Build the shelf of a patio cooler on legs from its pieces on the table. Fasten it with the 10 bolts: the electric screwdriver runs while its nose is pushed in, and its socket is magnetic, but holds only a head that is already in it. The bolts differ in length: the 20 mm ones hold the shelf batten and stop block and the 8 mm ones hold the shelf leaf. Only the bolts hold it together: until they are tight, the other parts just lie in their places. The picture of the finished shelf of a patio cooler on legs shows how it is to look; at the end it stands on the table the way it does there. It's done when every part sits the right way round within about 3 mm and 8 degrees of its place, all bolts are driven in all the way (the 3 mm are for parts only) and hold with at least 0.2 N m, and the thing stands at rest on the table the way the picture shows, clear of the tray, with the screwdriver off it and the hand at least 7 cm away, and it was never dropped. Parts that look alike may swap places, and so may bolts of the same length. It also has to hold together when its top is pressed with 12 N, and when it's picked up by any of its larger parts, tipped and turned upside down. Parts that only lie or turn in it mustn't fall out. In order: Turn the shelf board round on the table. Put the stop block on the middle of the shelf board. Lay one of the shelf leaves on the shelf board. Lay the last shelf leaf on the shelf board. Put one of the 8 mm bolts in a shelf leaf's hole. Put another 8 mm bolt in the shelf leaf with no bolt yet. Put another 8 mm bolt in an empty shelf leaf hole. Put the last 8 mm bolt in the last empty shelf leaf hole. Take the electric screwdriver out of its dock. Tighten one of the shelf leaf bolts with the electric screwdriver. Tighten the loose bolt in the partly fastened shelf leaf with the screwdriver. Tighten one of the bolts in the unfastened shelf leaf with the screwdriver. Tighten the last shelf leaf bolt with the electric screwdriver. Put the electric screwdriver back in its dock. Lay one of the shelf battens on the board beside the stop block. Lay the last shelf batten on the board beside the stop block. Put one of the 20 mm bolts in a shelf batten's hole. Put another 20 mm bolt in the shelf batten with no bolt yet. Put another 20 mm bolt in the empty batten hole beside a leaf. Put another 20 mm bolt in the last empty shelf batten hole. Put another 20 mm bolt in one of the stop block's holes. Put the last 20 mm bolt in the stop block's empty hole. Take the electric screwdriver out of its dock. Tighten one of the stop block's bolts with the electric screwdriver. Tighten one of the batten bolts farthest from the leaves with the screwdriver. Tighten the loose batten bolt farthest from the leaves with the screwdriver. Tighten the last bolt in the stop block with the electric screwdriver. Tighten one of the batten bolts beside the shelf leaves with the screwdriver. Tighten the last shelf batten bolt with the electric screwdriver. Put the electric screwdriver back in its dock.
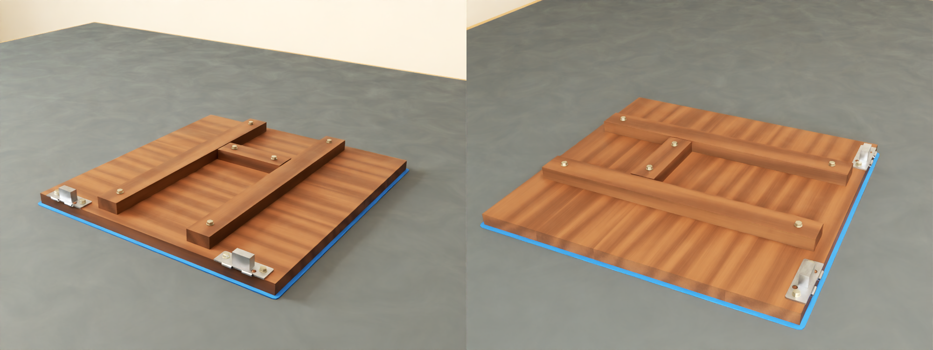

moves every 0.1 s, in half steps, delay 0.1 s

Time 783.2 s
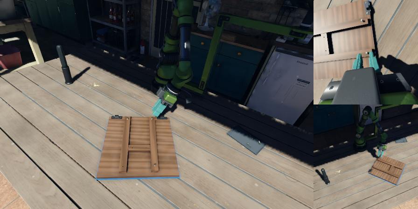C539 R507632400454588489489506599022e528519453

R511482496502494498500
R526476495501488496500
R546476493501480494496
R566480491502474491500
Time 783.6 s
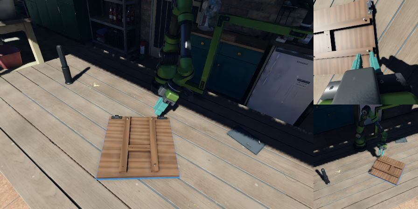C539 R510628399456589488485506599025e527518457

R579484486504470491500
R587488485504468491506
R589492487504468491500
R591496486506466491500
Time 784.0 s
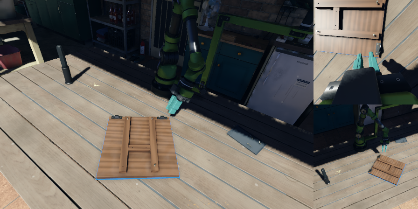C539 R526624397465592481464505593020e528518460

R591496486506466491500
R593496486506466491500
R595498487509466492500e511508471
R595500487509466492500
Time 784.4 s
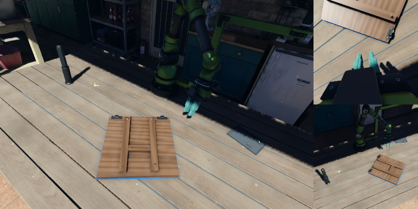C539 R547623394476595478442504581021e531518458

R593502488509468492500
R595504487509468492500e516516456
R597506485509466494500
R593508484509466494500
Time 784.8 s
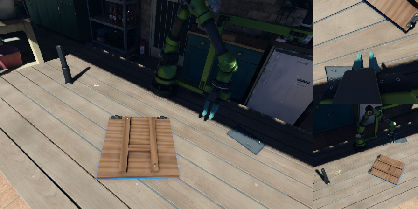C539 R568624391487597480423503564021e534521449

R593510484509466494500
R592512482509466496500e523536440
R593514486509466496500
R589516488509468496500e529548441
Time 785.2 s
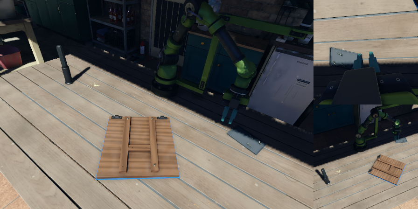C539 R589626387495599485409502542021e540528437

R590520490510466498500e528556437
R585522487510466498500
R581528488510466500500e538570446
R577534489510466500500e539580448
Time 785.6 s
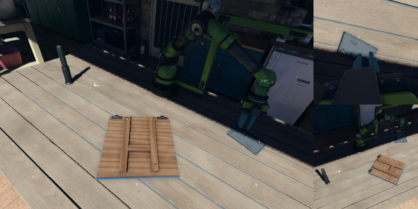C539 R608630384499600492402501518021e547540424

R564540492510472500500e536578456
R546542495508478500500e529566470
R528536497504484499500
R516526497502490500500e507530486
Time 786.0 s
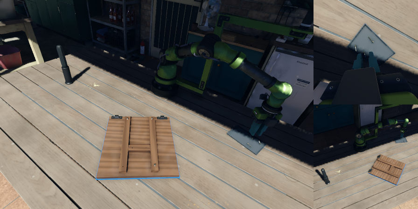C539 R622638383499600500400499496021e555557415

R505514497
hold
R500500500
hold
hold
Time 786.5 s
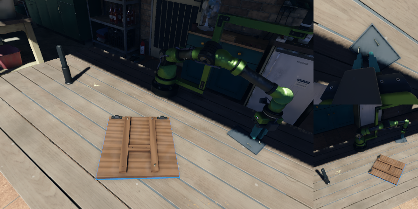C539 R624642382499600501400500492021e556561413

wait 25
R500502500500498500492
R498506498
R496512499
R496518499
R496520499500498500500
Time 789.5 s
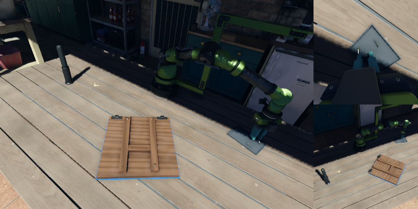C539 R623643382499600501400500491013e556562413

R496518499
R498512498
R500506500
R500504500
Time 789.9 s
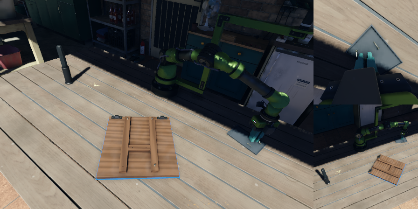C539 R623647382499600501401499490013e556563412

hold
R500502500500500500488
hold
hold
hold
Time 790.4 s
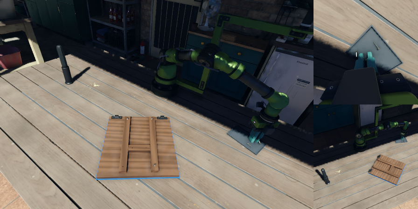C539 R623647382500600500401500490010e556563412

hold
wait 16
R500496502
R496490503500502500500
R488482502500508500500
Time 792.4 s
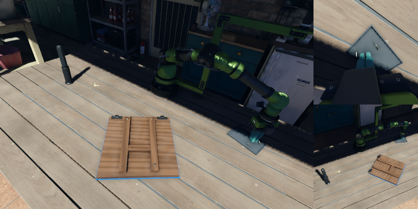C539 R623647382499600500400500490006e556563412

R478474500500514500500
R460470502500520500500
R443472501500526500500e447462498
R431478501502532500500
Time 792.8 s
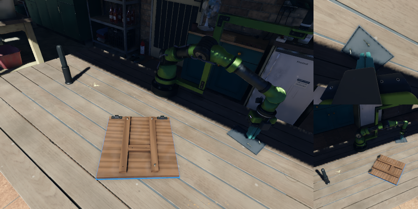C539 R616641382500600500400500503006e551557413

R423484503502534500500
R419486504500534500500
R419488504500534502500
R417492504500534502500
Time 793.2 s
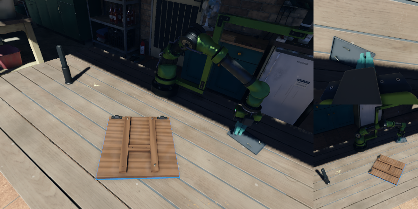C539 R601638383500600500403500525006e537548414

R415494503500534500500
R411498503500534500500
R409500506502534502500e444472525
R409500506502536502500
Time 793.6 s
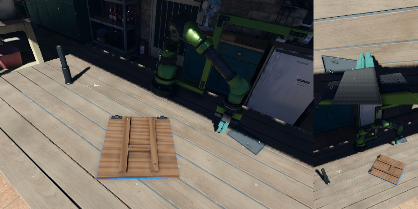C539 R580637384500600500415500552006e525540419

R411496503500536500500
R411496503500536500500
R409500504500536500500
R409502506500536502500
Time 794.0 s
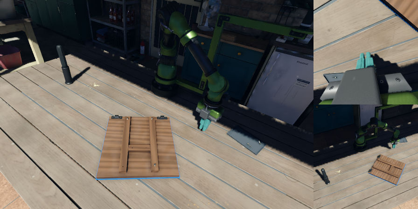C539 R560636385501600501432500573006e515533427

R413504505500534502500e465486529
R413504505500534500500
R413504505500536500500
R413506505500536502500
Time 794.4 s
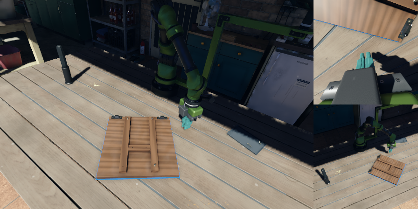C539 R540637386501600500454500589006e507530434

R415508503500534502500
R421514503500532500500
R427518504500532500500
R442522503500528500500
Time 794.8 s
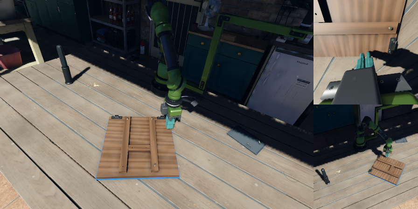C539 R524639387501600500476500597006e502528439

R458522502500522500500
R476518501500512500500
R490512500
R498508498500500502500
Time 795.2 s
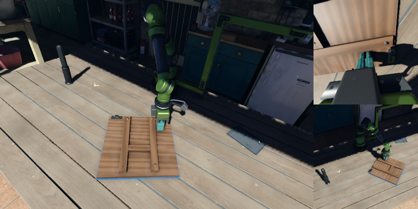C539 R515643387501600500492500600006e499529439

R500506500
hold
R502502500
hold
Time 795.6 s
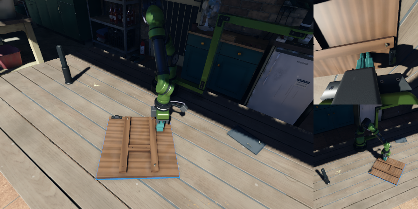C539 R514645387500600501492499600006e499530438

hold
hold
hold
hold
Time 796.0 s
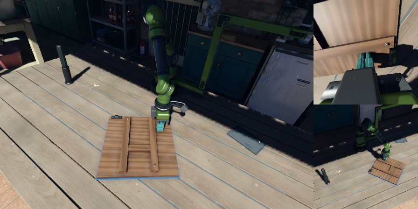C539 R514645387500600501492499600006e499530438

hold
hold
R500500500500500500514
R500500500500500500508
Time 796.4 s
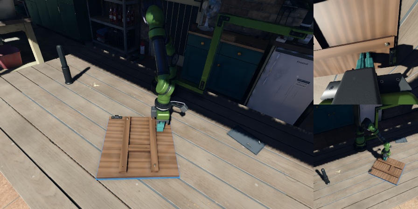C539 R514645387500600501492499600006e499530438

hold
hold
hold
hold
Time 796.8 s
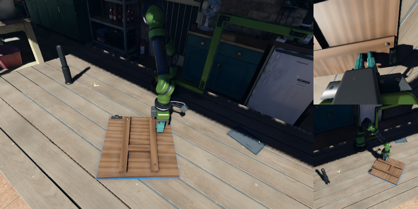C539 R514645387500600500492500600014e499530438

hold
hold
hold
hold
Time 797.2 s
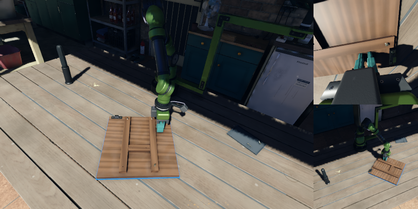C539 R514645387500600500492500600014e499530438

hold
hold
hold
hold
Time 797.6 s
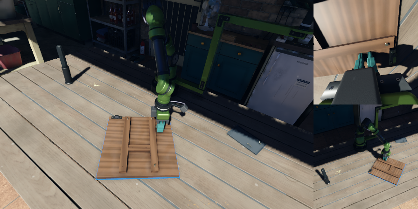C539 R514645387500600500492500600014e499530438

hold
hold
hold
hold
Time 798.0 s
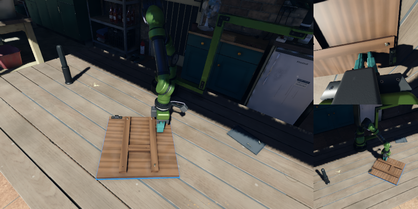C539 R514645387500600500492500600014e499530438

hold
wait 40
R500498500500500498500
R500494500
R500488500501502494506
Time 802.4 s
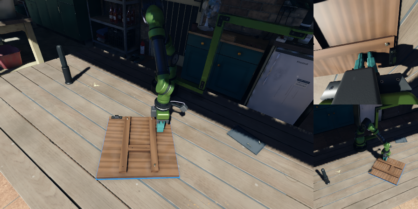C539 R515644387501600500492500600014e499530438

R500484500501502485500e471502516
R500482500502500479500
R502482502503500473500
R504484499504500467500
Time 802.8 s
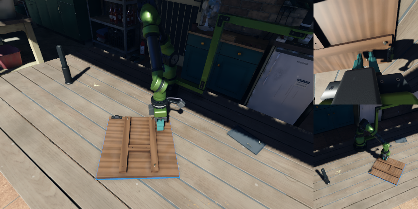C539 R515641387513599501493500600020e494530441

R504484499503502465500
R506484499503502465500
R506486499503500465500
R506490499501500465500
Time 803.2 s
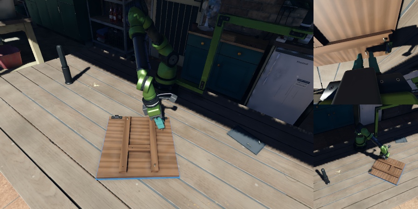C539 R516637387538592503493499600020e482535445

R508492500502502467500
R510492500504502467500
R510494498503500465500e446552507
R508496498502500467500
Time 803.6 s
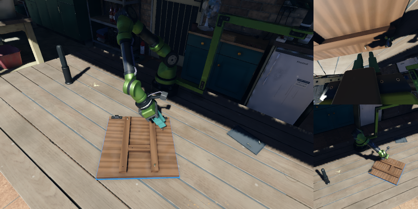C539 R518635387561579504494500600020e471543447

R508498498502502467500
R508502500502502469500
R504506501501500475500
R502508500500500482500
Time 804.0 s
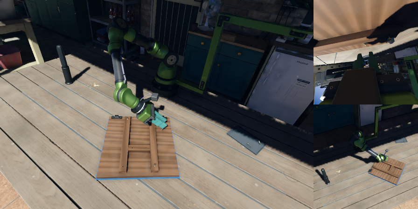C539 R519635387576564504495500600020e461555448

R500506500502500489500
R500504500501500496500
hold
hold
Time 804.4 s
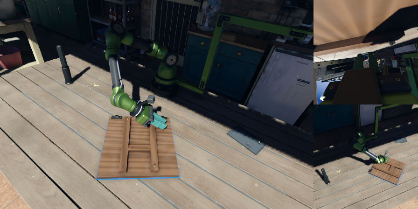C539 R519636387582557505495500600020e458560448

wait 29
R500502500500500500492
R500508502500498500500
R501512504500496500500
R499516504500496500500
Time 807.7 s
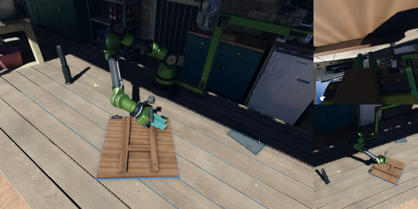C539 R519637387582557505493500600020e458561447

R499520504500494500500
R498518502
R498514502
R500510500
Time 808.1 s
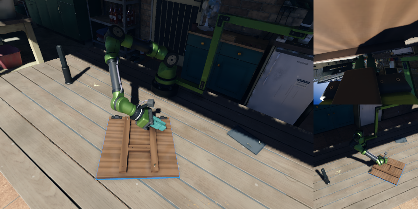C539 R519641388582557508490500600012e458563445

hold
R500502500
R500502500500500500488
hold
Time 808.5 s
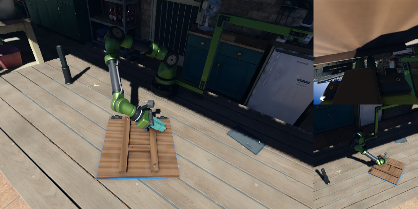C539 R519642388582557508490500600012e457564445

hold
hold
hold
hold
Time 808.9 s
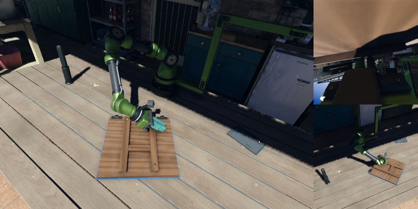C539 R519642388582557508490500600012e457564445

hold
hold
hold
hold
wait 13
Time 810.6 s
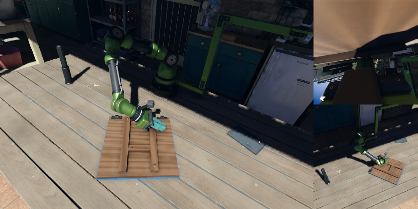C539 R519642388582557508490500600006e457564445

R500500500
R500494500500500502500e499498504
R498486498501500504500
R497476495500500508500
R493470487497500515500
R486468478496500523500
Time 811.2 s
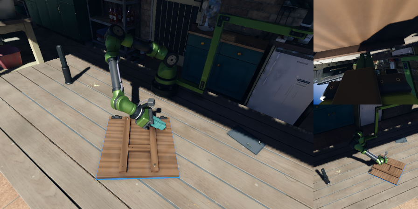C539 R519639387580559508491500600006e458562446

R480470471498500529500
R475474464498500533500
R471478459497500535500
R469484457497502535500
